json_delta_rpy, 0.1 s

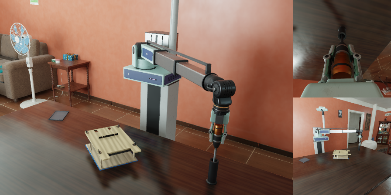R 678 803 223, 0 0 -100, -26 97 0, 34. Base. Camera 1729 1131 792, -78 -52 -35, -56 83 3

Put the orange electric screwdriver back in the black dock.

{"arm": {"position": {"x": -0.6, "y": -0.6, "z": -13.3}, "grip": 0.00}}
